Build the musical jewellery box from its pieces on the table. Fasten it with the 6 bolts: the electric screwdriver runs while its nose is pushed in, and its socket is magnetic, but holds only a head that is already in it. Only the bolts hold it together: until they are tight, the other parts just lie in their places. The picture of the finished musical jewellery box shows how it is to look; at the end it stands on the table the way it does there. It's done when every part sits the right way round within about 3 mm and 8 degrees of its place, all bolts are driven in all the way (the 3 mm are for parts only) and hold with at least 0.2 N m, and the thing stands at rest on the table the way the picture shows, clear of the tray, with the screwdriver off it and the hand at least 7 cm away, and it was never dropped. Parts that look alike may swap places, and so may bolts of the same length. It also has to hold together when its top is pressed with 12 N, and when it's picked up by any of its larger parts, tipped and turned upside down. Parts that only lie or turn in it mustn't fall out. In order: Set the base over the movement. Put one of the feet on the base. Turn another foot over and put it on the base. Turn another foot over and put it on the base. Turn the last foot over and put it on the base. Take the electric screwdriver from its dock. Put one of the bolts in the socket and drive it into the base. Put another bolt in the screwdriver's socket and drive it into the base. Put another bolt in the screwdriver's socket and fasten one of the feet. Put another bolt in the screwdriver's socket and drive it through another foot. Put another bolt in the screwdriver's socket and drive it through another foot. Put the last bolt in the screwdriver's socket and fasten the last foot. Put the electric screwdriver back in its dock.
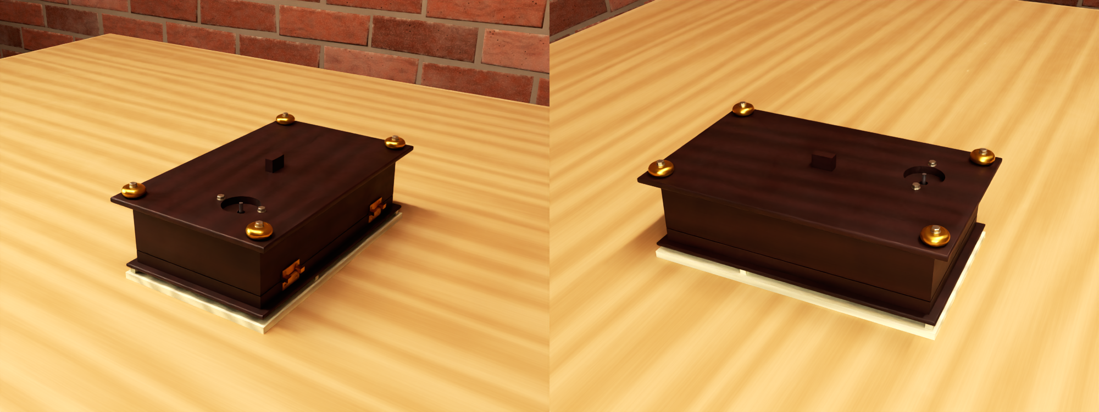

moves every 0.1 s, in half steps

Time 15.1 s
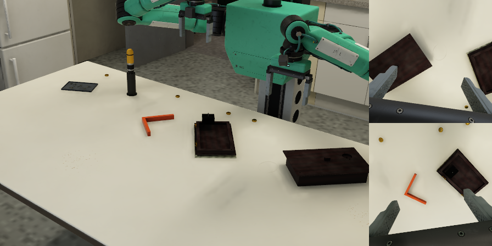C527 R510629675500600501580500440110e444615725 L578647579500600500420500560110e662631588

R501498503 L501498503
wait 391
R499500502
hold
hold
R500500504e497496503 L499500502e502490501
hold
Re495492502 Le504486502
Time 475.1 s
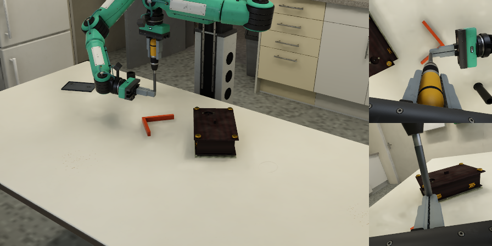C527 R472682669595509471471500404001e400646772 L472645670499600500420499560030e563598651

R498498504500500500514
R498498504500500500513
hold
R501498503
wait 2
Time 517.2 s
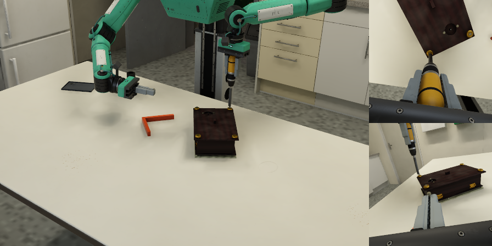C527 R471681671595509471471500404001e406656777 L545660664499600501420499560030e635590683

hold
hold
hold
L507512503
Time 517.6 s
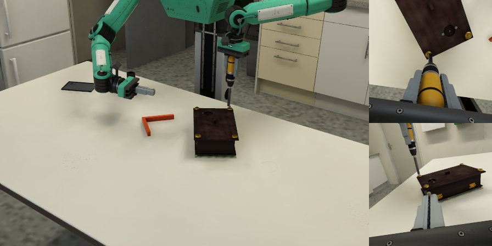C527 R471681671595509471471500404001e406656777 L544660664498600501420498560030e635590683

L505512498
hold
L497516497
L499514502
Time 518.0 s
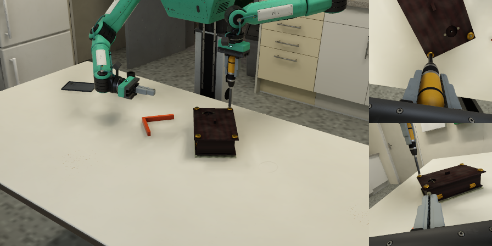C527 R471681670595509471471500404001e406656776 L544660663498600499420499561030e635590683

L505514504
hold
hold
L499516497
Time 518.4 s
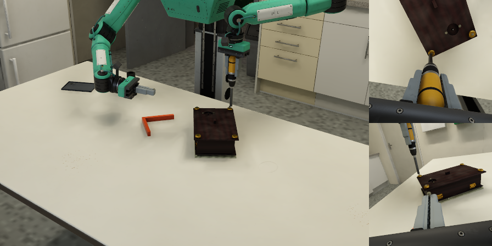C527 R471681671595509471471500404001e406656776 L545660663500600499420501560030e635590683

hold
hold
hold
hold
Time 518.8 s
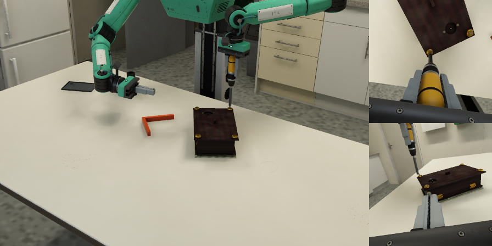C527 R471681671595509471471500404001e406656776 L545660664499600501420498560030e635590683

L497516497
hold
hold
hold
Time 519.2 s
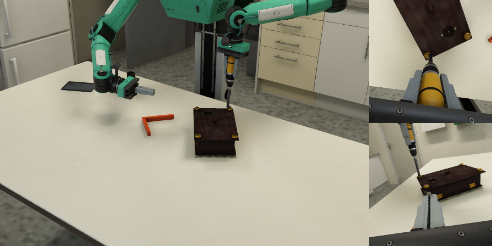C527 R471681671595509471471500404001e406656777 L544661664496600500420497561030e636590684

L507508499
L506508496
hold
L502506494
